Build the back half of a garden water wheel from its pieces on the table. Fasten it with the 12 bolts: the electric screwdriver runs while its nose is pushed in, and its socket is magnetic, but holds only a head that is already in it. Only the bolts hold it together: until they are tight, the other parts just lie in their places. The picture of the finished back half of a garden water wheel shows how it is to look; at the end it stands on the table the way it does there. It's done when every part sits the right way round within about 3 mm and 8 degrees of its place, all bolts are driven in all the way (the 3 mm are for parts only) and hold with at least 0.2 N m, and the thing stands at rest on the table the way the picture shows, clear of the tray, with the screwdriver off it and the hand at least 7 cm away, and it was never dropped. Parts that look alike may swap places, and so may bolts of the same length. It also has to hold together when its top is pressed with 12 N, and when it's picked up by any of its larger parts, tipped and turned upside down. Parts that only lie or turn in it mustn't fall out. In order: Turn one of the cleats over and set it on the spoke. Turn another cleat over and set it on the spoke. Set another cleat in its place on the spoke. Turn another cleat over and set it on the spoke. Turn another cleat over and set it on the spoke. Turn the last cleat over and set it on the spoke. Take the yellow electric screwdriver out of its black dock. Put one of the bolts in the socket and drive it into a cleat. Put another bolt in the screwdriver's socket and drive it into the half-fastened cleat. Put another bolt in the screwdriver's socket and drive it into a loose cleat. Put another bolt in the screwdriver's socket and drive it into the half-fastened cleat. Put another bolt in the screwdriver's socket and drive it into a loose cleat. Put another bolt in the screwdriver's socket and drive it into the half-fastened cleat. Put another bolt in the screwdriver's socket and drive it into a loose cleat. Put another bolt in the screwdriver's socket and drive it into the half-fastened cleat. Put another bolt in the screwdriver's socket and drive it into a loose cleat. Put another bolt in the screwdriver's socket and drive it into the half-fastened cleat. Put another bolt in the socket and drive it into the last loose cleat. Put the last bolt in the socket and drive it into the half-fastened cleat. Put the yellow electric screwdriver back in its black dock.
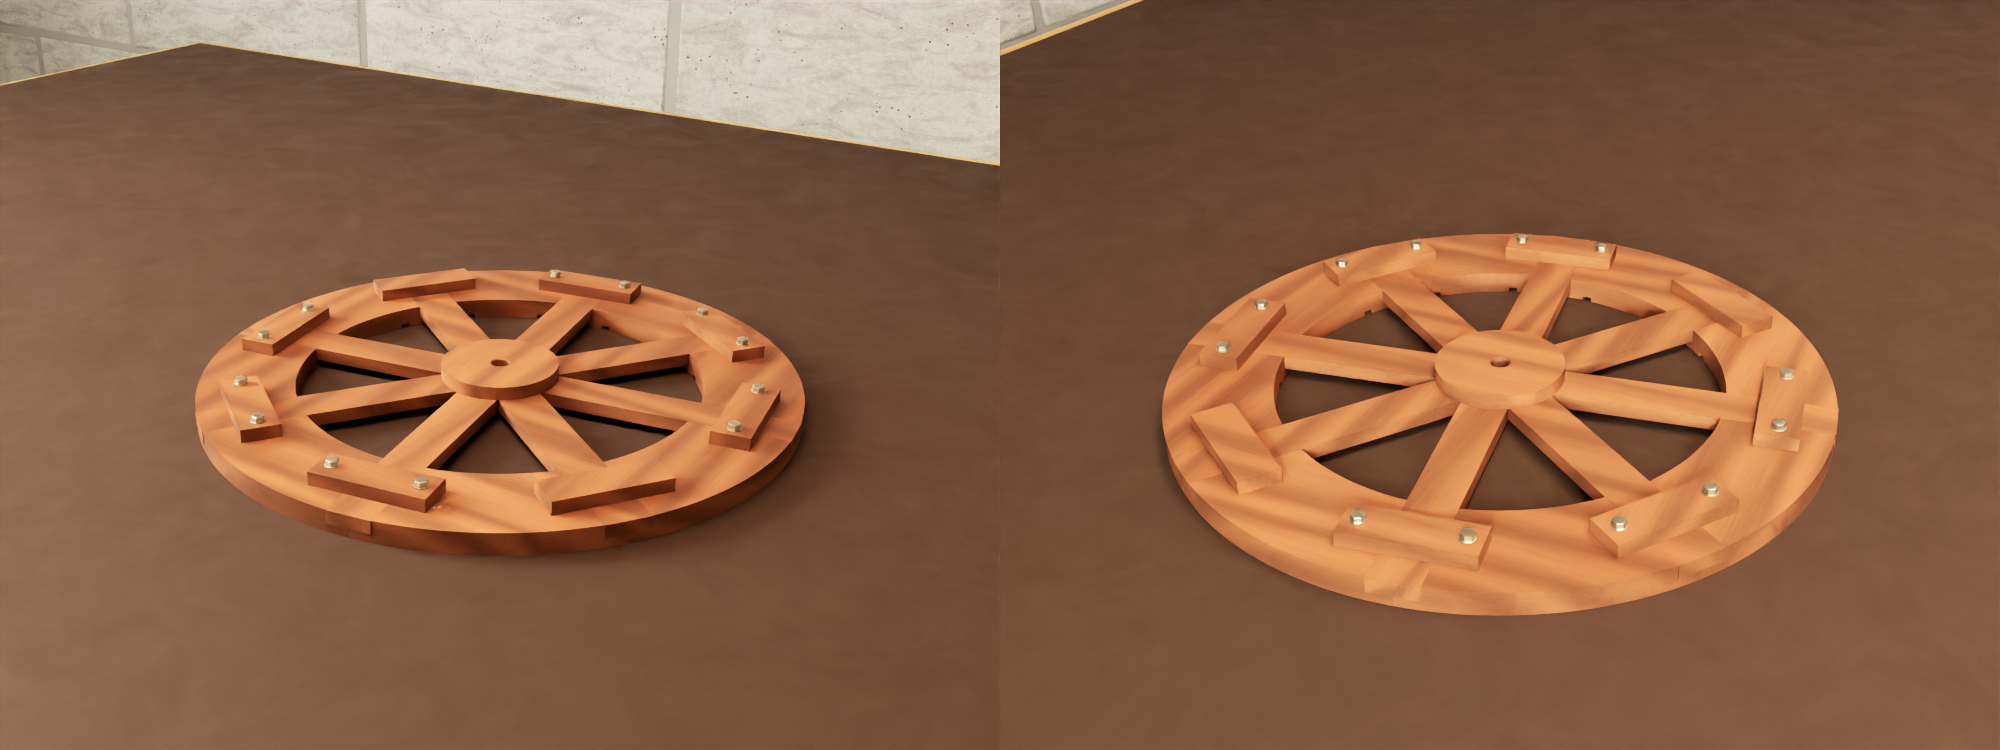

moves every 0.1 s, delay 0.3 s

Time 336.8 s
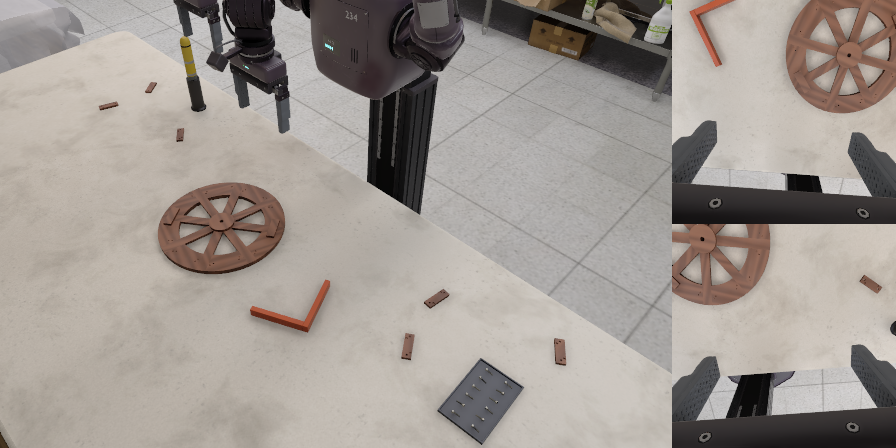C545 R423651557500600500430500571110e431584632 L464652482500600500430500571110e539585497

R501499501 L501500501
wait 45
R501501501500500500464 L501500501500501500464
R498505503500501501500e502499502 L500505505500503500500e498499501
R494511507499504502500 L497512510500507500500
R486519514499507504500e495507513 L494523518500513500500
R479528520499509506500 L492534525500518501500
R476535522498510507500 L491541528500520501500
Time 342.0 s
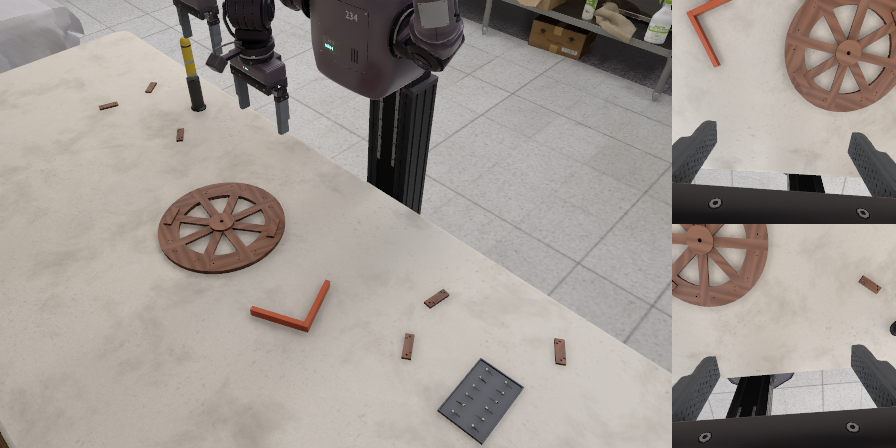C545 R422654558498600500432499573106e431584634 L464655484500600500434500575096e539585497

R476538523498510507500 L491543529500521500500e485512492
R477539523498510507500e481525518 L491544528500521500500
R478539524497511507500 L492545526500520501500
R480538522497510507500 L492546525501519501500
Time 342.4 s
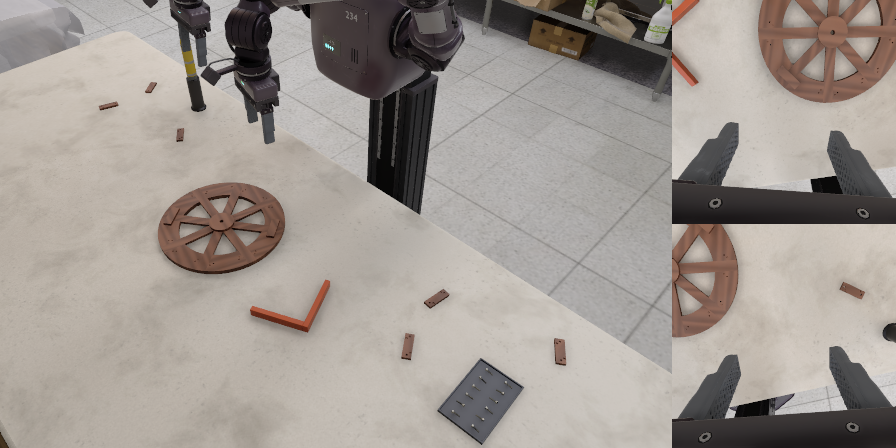C545 R411669567489599499443495582074e426591643 L459672495500600499459501591074e535590493

R481538521498510507500 L491548525501518500500e472517499
R482540521498510507500 L492548523500517500500
R483542521497509506500 L493547522500517501500
R483543520496508506500 L492548522500516501500e470521504
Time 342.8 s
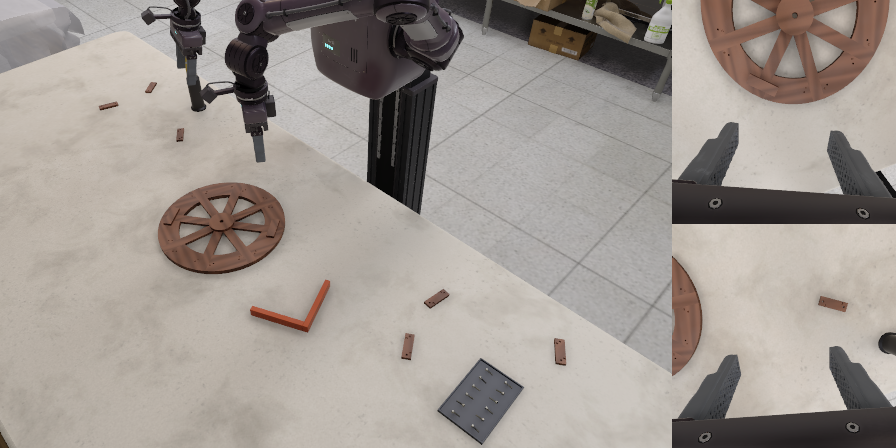C545 R401686577479598497458493590074e420602651 L455693507500600500487500599074e525596491

R482543519497508506500 L491549521500515501500
R482543518497508506500 L491546519500515501500
R482544516497508506500 L493541516500513501500
R482544515496508505500 L495529511500509500500e480516508
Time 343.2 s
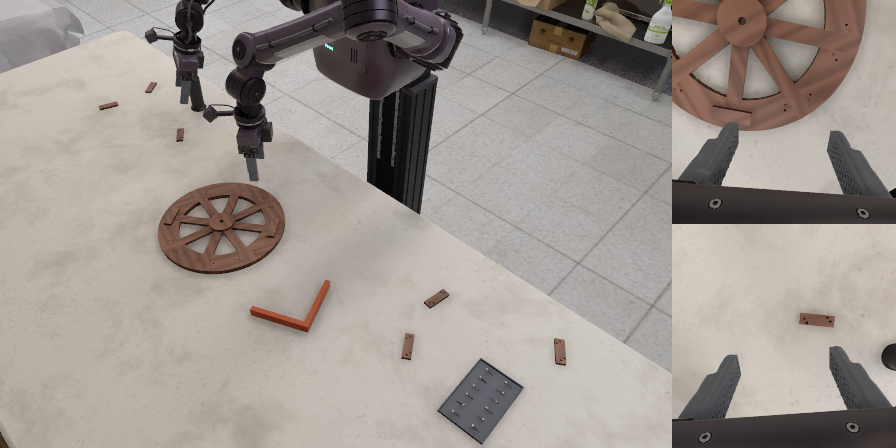C545 R393706585470595496471495595074e416615658 L450715516500600500512500599074e511606493

R483542515496507505500e497528510 L498517506500505500500
R487537515497506505500 L499507503
R491530513498504503500
R496519507499502502500
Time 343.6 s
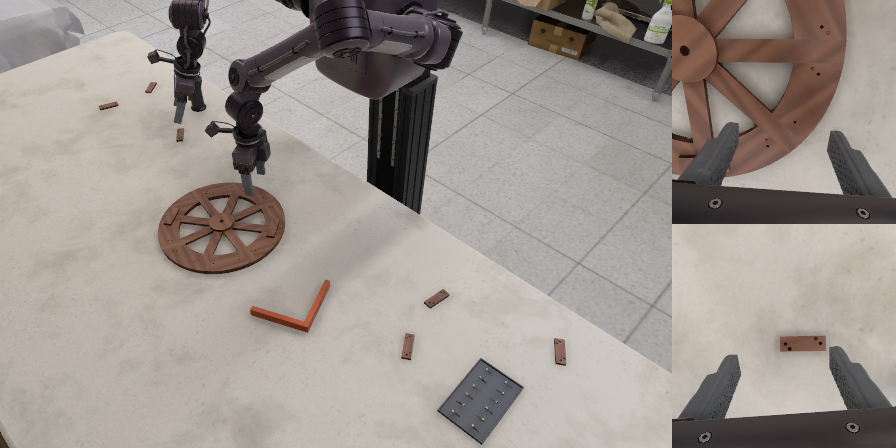C545 R384726592463593495482498598074e414627662 L447728522500600500527500596074e503613496

R499510502
R500503500
hold
hold
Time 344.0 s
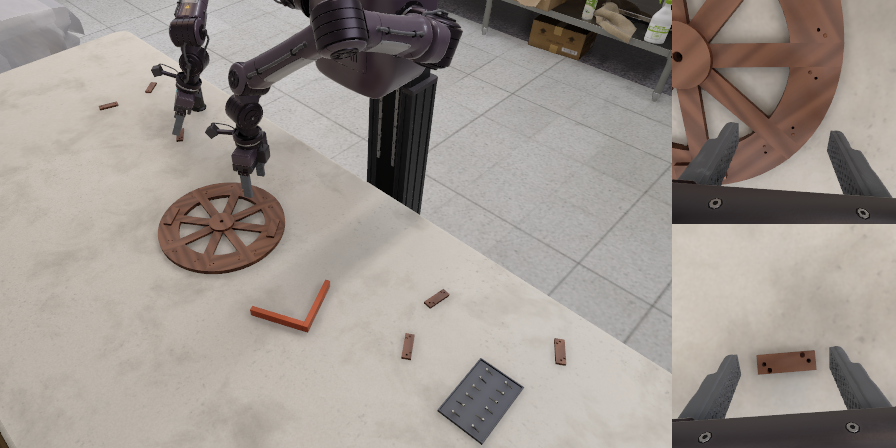C545 R382736595460591495486499599074e413631663 L447729522500600500527500596074e502613496

hold
hold
hold
hold
hold
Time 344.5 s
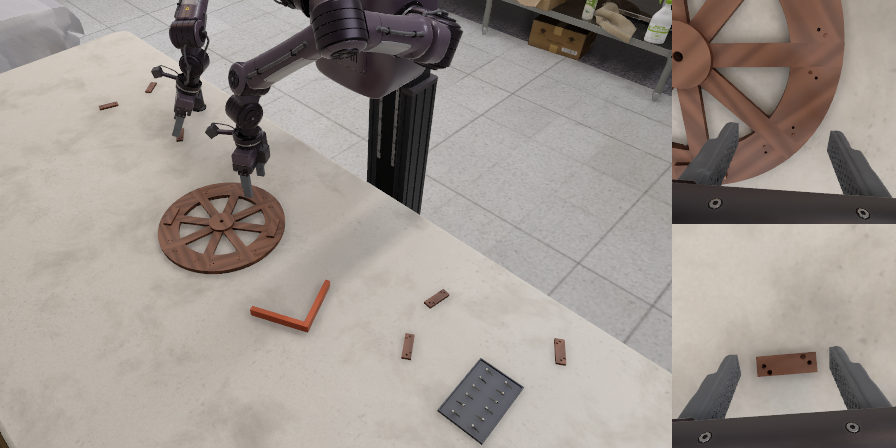C545 R382736595460591495486500599074e413631663 L447729522500600500527500596074e502613496

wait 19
R501501500
R501505501
R500509501
R500512501
R500511501
R501508502
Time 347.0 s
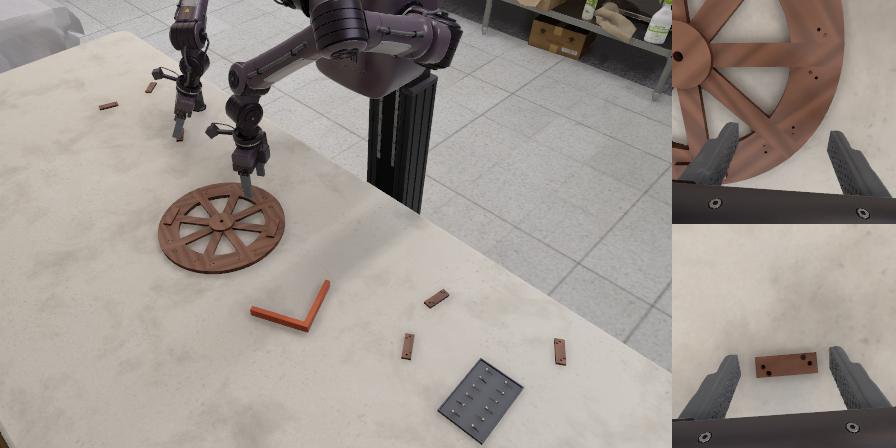C545 R381738595460591495486499599074e413631662 L447729522500600500527500596074e502613496

R502504501
hold
R501499500
R501499500500500500460
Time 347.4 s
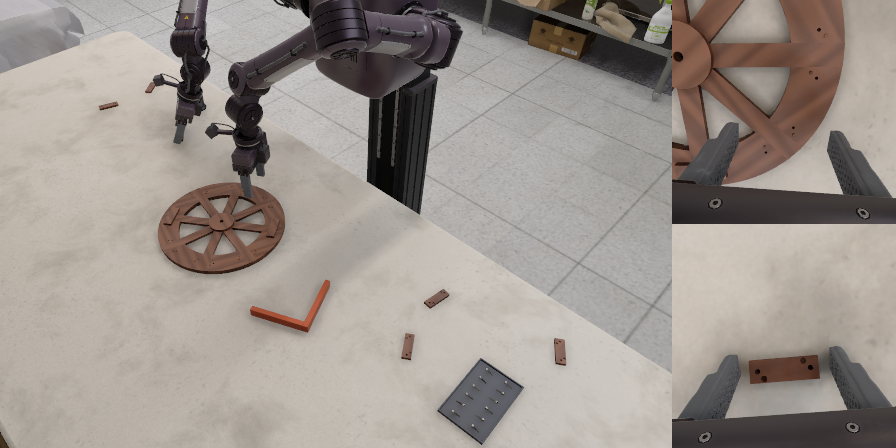C545 R381743596460591495486499599074e411631659 L447729522500600500527500596074e502613496

R501499501500500500460
R501499501500500500460
hold
R501499501500500500460
R501499500500500500490
R501499500500500500490
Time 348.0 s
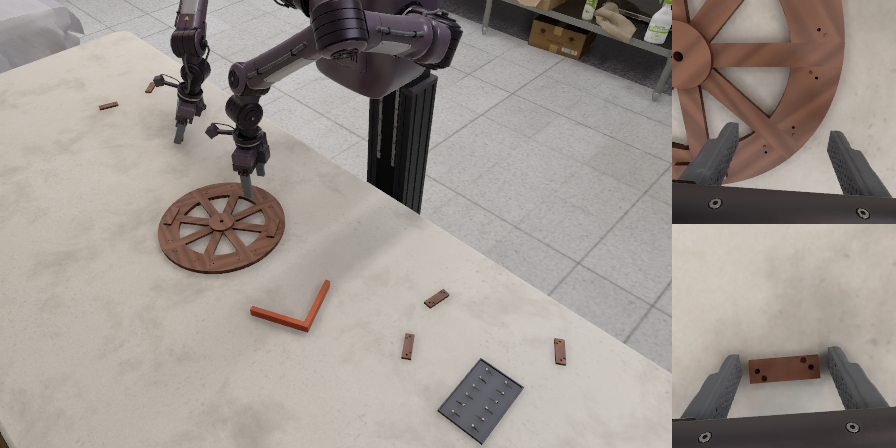C545 R381743596460591495486500599058e411631659 L447729522500600500527500596074e502613496

R501499500500500501490
hold
R501499501500500500500
hold
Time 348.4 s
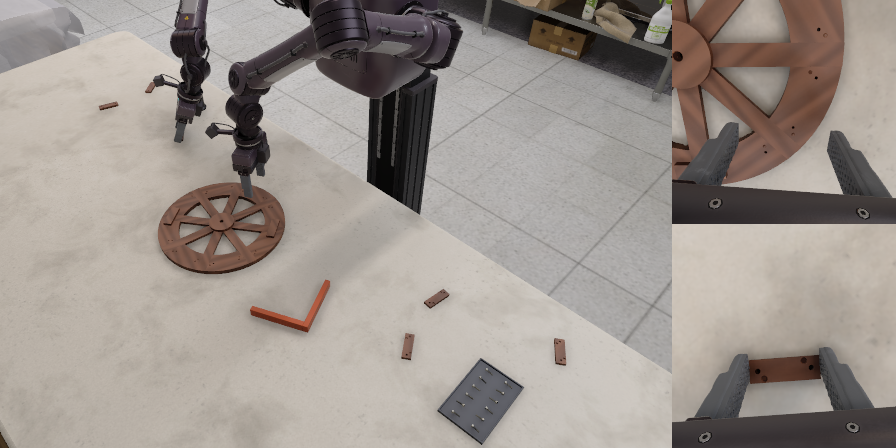C545 R381743596460591495486500599057e411631659 L447729522500600500527500596074e502613496

hold
hold
hold
hold
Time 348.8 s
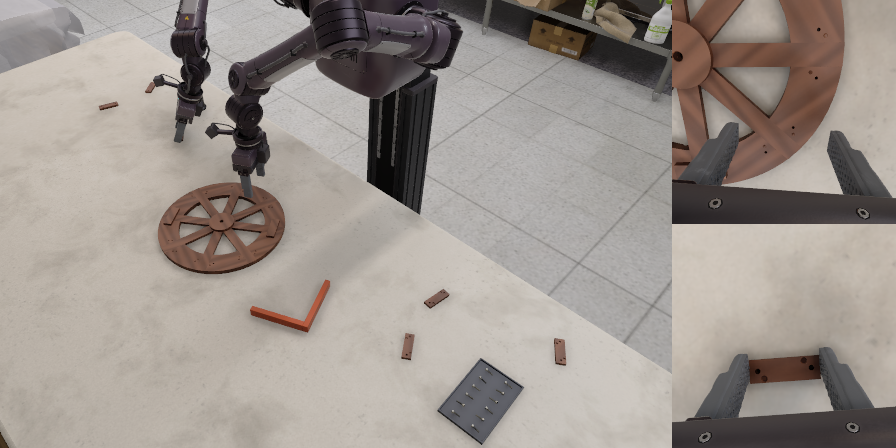C545 R381743596460591495486500599057e411631659 L447729522500600500527500596074e502613496

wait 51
L502499500500500500463
R502496501 L503498501503500501500
R502493500 L504495501506501503500
R503487497499497500500 L507491501512501506500
R505482494499494499500 L511486502518501509500
R509479483497488499500 L514484503522501511500
R513479472494479498500e511511517 L514483504525502512500
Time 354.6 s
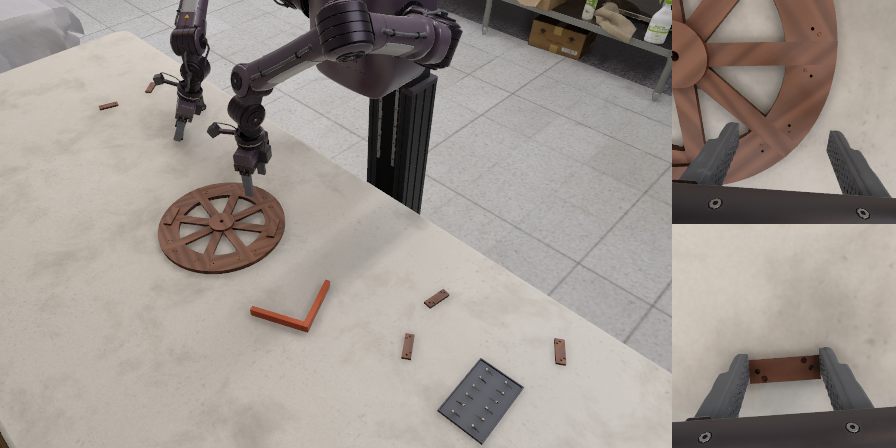C545 R381741596460591494486500599057e412632660 L448728522497600506528495596065e505613493

R516480465492473496500e508500511 L513483504526502512500e556529466
R518481460490469496500 L512484503526501512500
R521482459490468497500e502496501 L513485502526501513500
R523481460489468498500 L514485503526501513500e544529488
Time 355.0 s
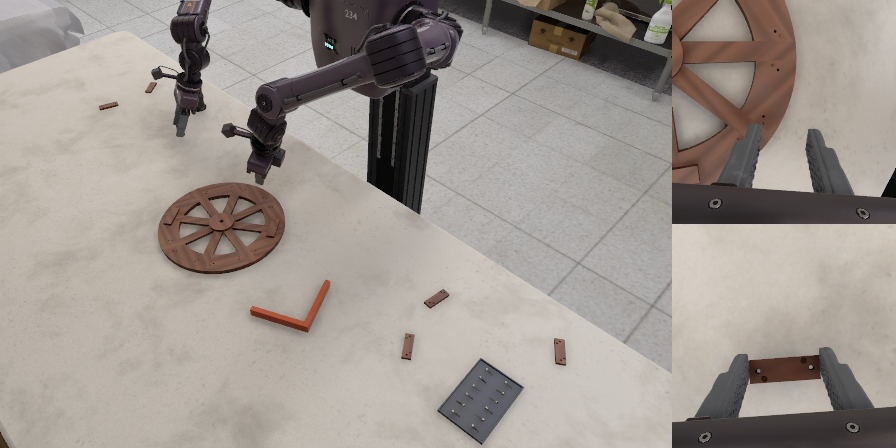C545 R386731584468592475457509590057e417635669 L454720524479588544534464587037e533621473

R525481463487468499500 L516486504526501513500
R526482465485469502500 L515485503526501513500
R528484469483471504500 L516486501525501513500
R530485472482472505500 L515487500525501513500
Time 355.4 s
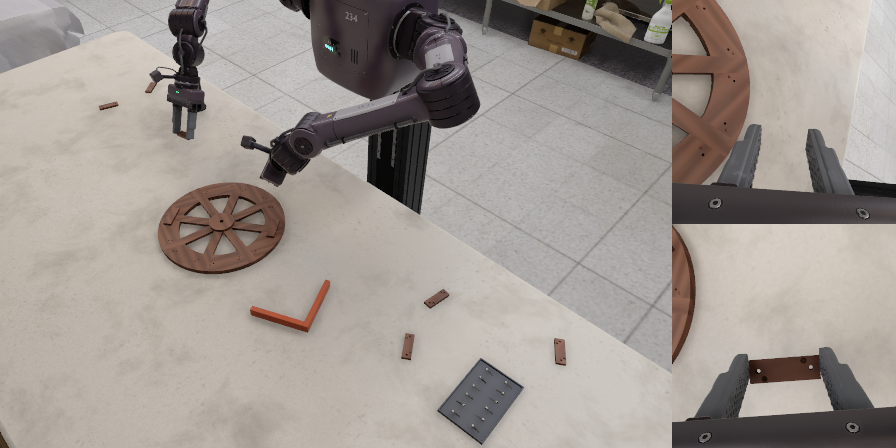C545 R396723566490586450421523556057e418635669 L460713525466559573544441568037e553634467

R531486473481472506500 L515489499525501512500
R532488474480473506500 L514491499523501511500
R534487477478475507500 L511493499517500509500
R535487480477477509500 L507496499510500505500
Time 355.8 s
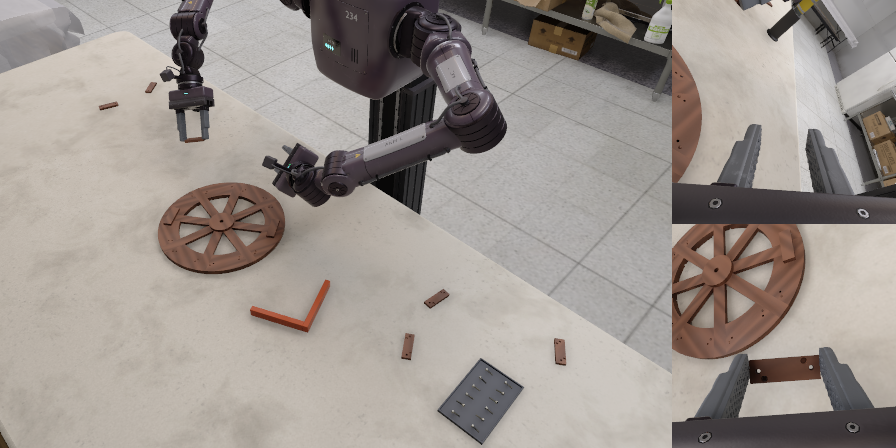C545 R409717553511570429404526510057e420647672 L466708525459520589558430542037e564647467

R536488482475479510500 L504498500505500502500
R536489484473480511500 L502499501502500501500
R537490485473482511500
R538490486473483511500
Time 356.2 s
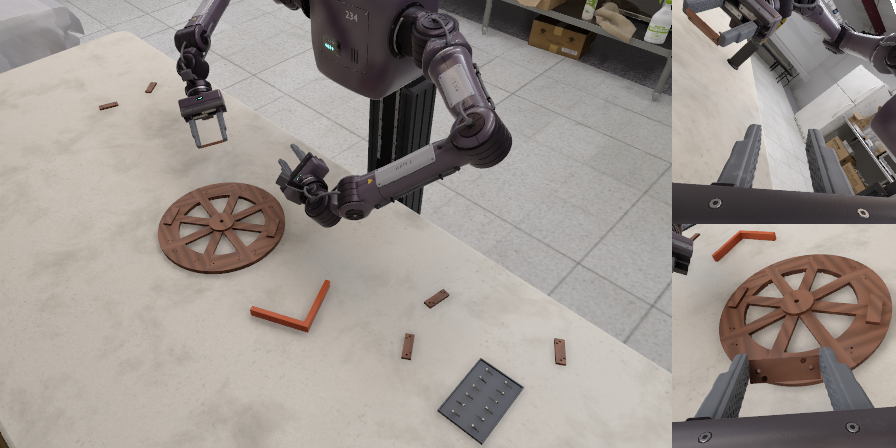C545 R424712543532545417405509469057e423662672 L470706525458501591564429530037e567654468

R539490488471486511500
R540492492470489511500
R541494496469491511500
R542495498468493510500
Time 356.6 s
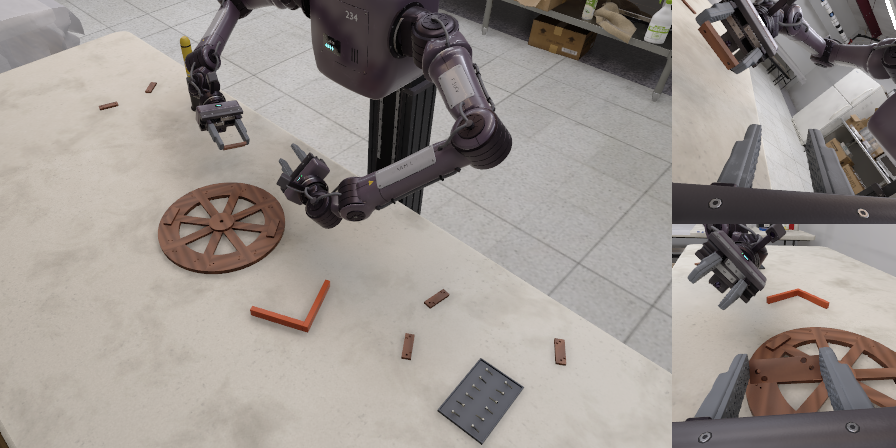C545 R440708536549515414418476449057e426676669 L469706525458500591564430530037e567655468

R540496498470494509500
R537496499473494509500
R528497500480496507500
R517498501487498504500
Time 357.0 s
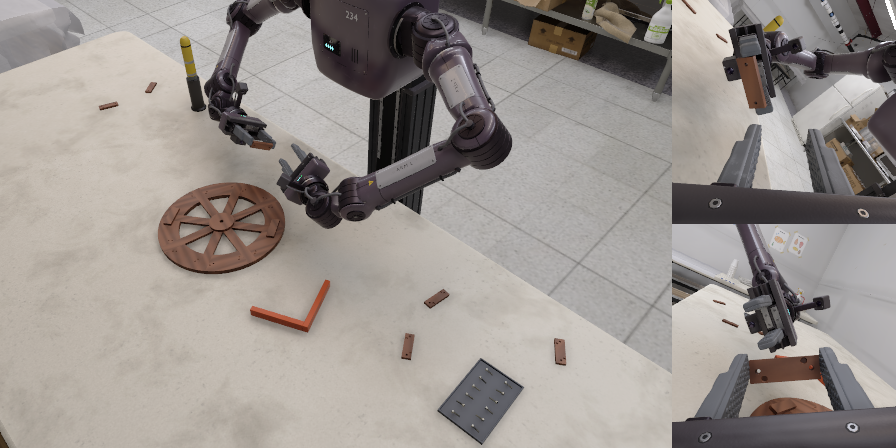C545 R458706535559483421429442460057e431688664 L470706525458500591564430530037e567655468

R508499501494498502500
R503500501498499501500
hold
hold
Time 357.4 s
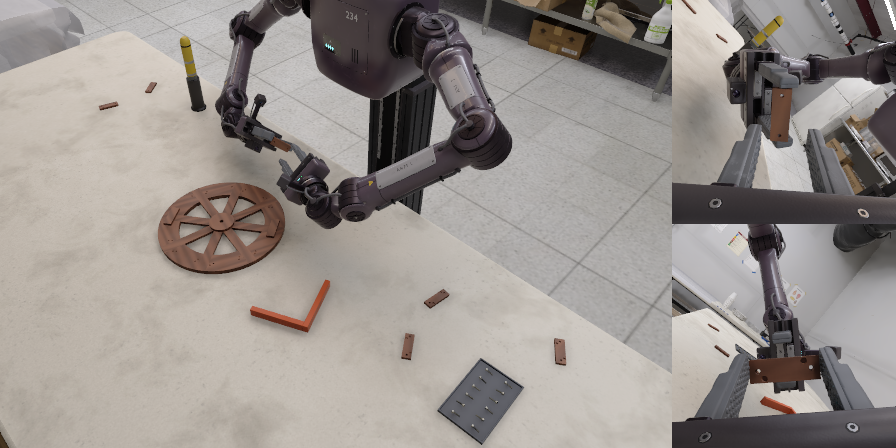C545 R466705535564471429435430471057e432693659 L470706525458500591564430530037e567655468

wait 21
L500500502
L499500505e494499499
L496499509
L493499515500501500500
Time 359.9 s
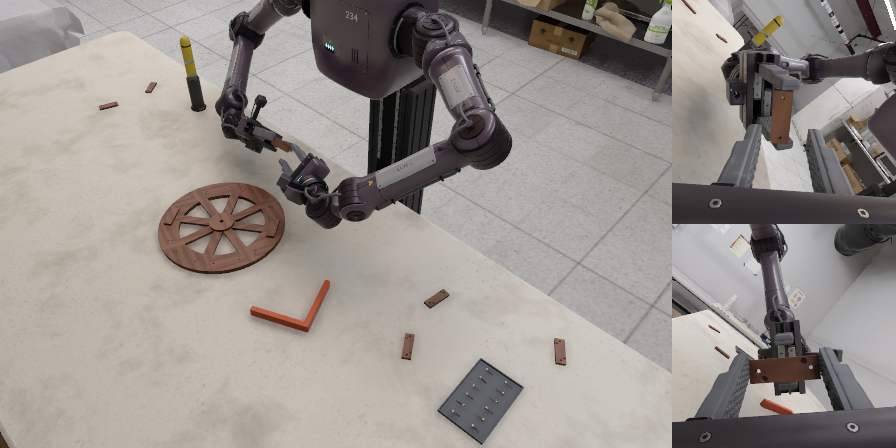C545 R466705535564471429435429471057e432693659 L470706525458500591564430530037e567655468

L492499517
L492499515
L494499512
R501499501 L497499509
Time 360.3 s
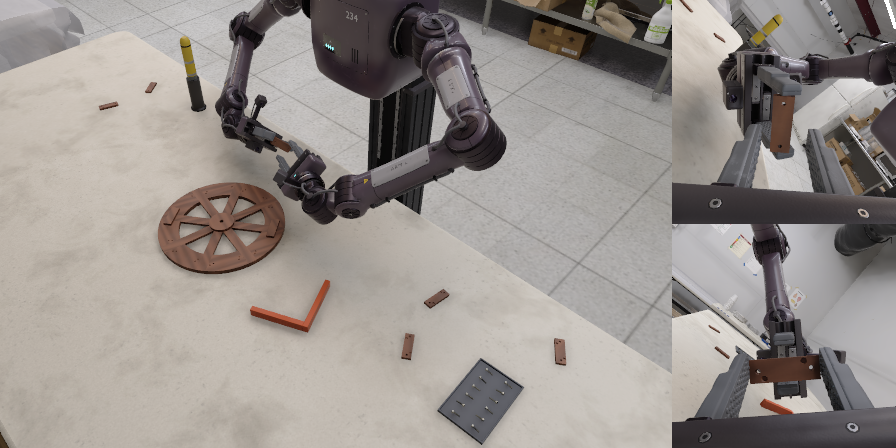C545 R466705535564471429435429471057e432693659 L467706530459500591565429529037e563655468

L499499506
hold
L500500501
L500500500500500500463
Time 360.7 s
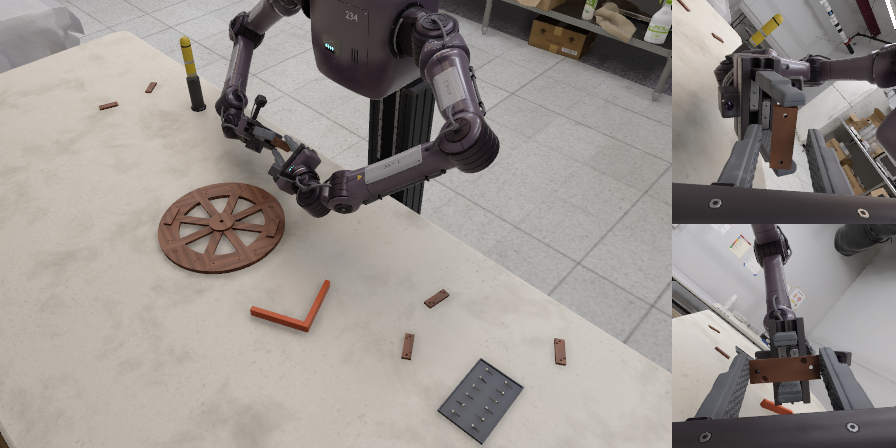C545 R466705535564471429435429471057e432693659 L465706534459500591565429529037e562656468

hold
hold
hold
hold
hold
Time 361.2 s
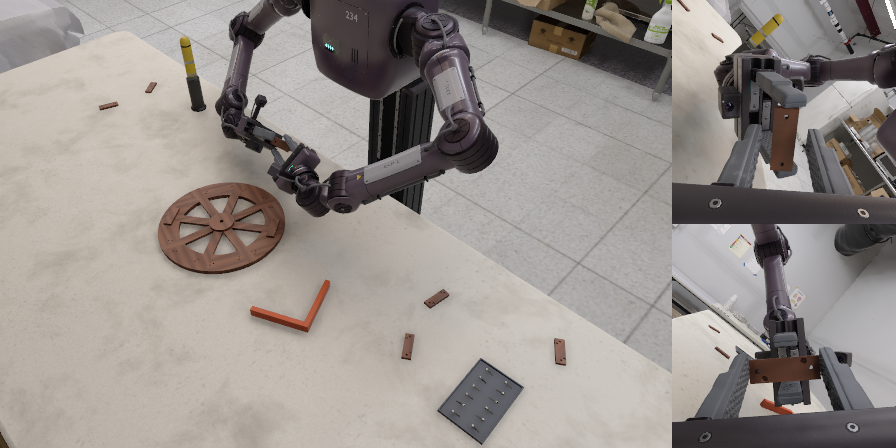C545 R466705535564471429435429471057e432693659 L464706534459500591565429529037e561657468

hold
hold
hold
hold
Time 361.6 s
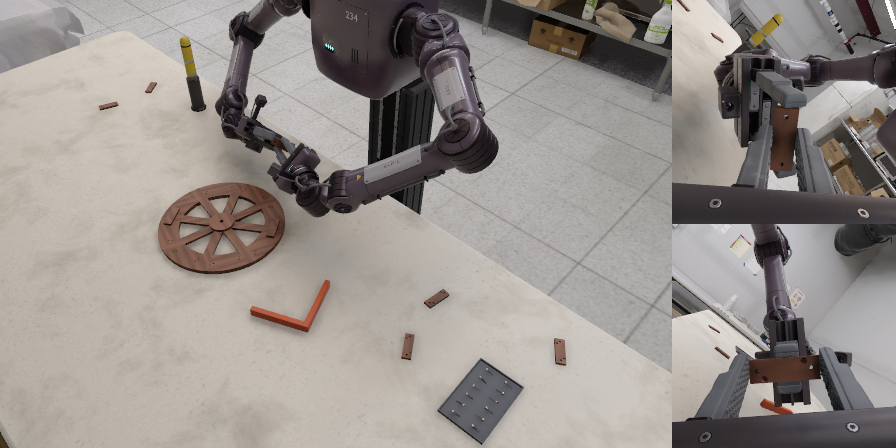C545 R466705535564471429435429471057e432693659 L464706534459500591565429529018e561657468

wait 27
R501499501500500500514
R501499501500500500512
hold
hold
R500500501
R498501503 L504498499
R496502506 L506498496
R492504511 L507499493496500500500
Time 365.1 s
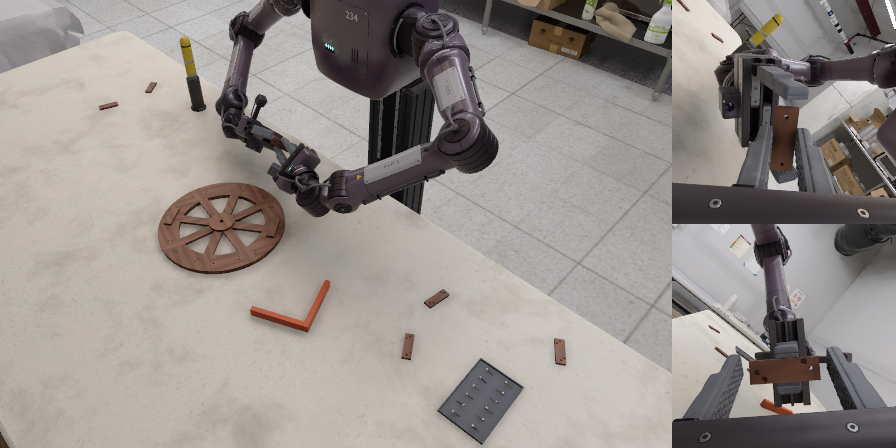C545 R466705535564471429435429471069e432692659 L464706534459500591565429529018e561657468

R488505517500500500466 L506501492491501499500
R488506525501501502500 L502505493485501499500
R490506533501502504500 L497510495479502499500
R494505542502503506500 L494512496474503498500
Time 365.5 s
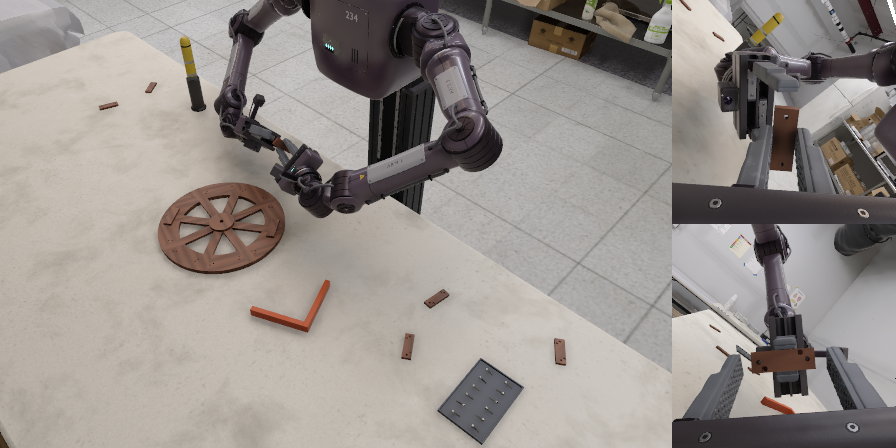C545 R463706538564471429435429471069e431689662 L467705531459504591564430532018e564653467

R498504549503503507500 L492513496472503498500
R502502550504504508500 L492514496472504498500
R504501547504504509500e476424505 L492515495472505497500
R503499547504504509500e466422483 L492516494472506496500e469475503
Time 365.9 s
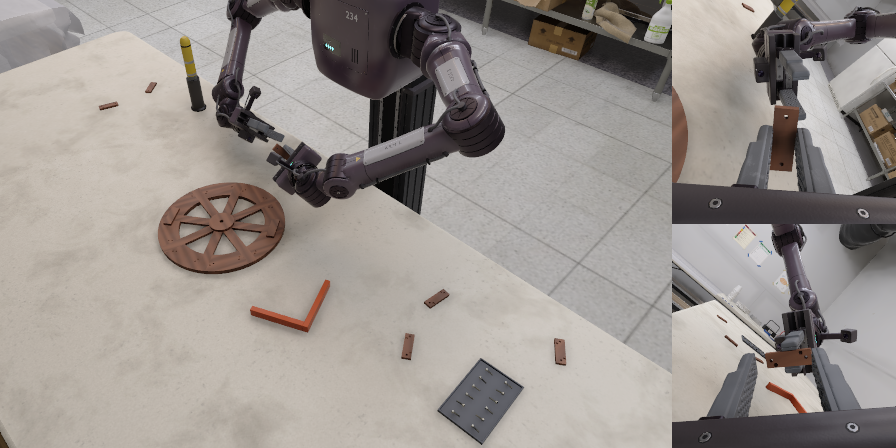C545 R459709551563477426439427471038e430679671 L465709529462529588564440548018e561644467

R500499550504504509500 L491516493473506496500
R503499551504504508500 L493516494474507496500
R503498551503504509500 L494515494474508495500
R503500552503504509500 L495517494473508494500e451474520
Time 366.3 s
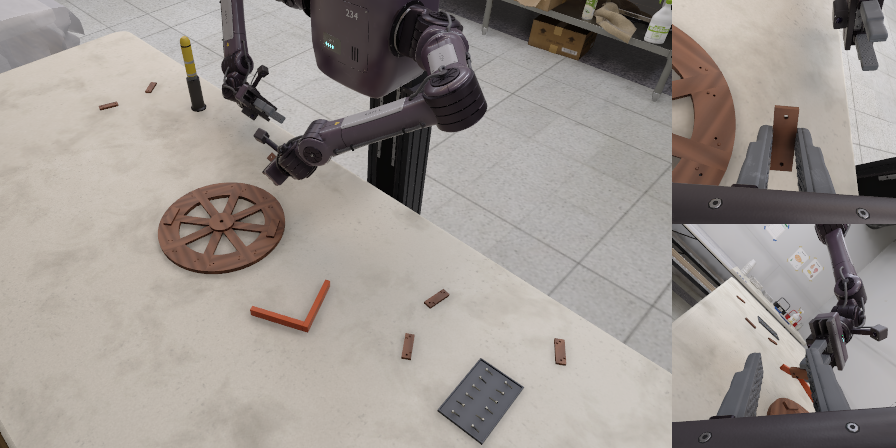C545 R460710575561492421448420469035e417639669 L461717526471568567567464565018e547630468

R503503553504504509500 L494516493474509494500
R501505553504505509500e496491490 L493516491475509493500
R498504551504505510500 L494516491476509492500
R492504549506504512500 L495517493479508493500
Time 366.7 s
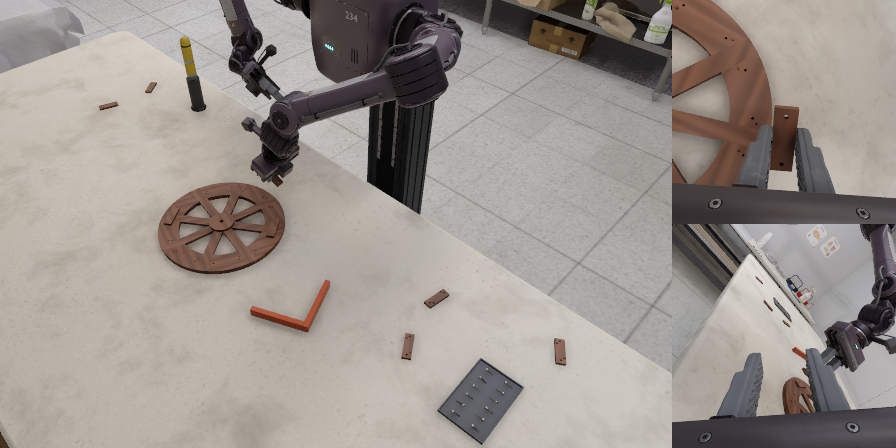C545 R460710598556505417458416466035e413624659 L458725523484591537573485567018e527619476

R486504548507503513500 L497518495484506495500
R480504547508503514500e507489506 L499517496491503497500
R477504546508503515500e514485513 L501515498496501499500
R475504545508503516500e518483517 L501511499
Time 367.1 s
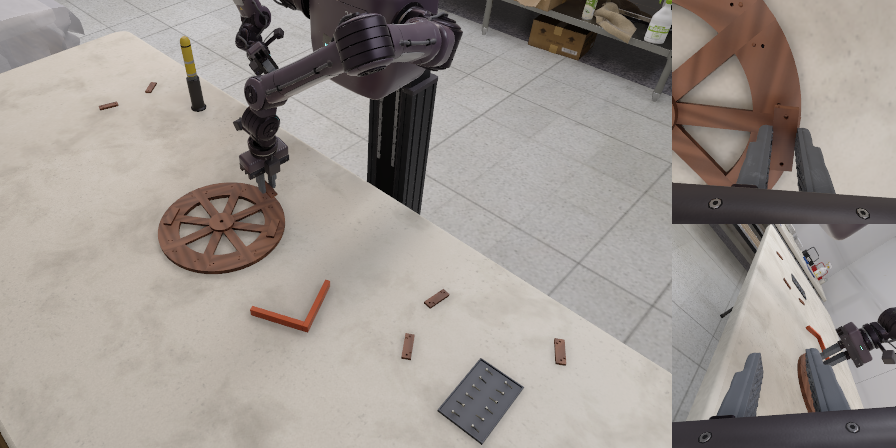C545 R457712620548521415470413461035e413621657 L454732520498600506580498559018e508617489

R474505545509504516500e520484518 L502507501e497509499
R471506543509504515500e522485518
R468506539509503515500e523486516 L501500500
R461507531510502515500
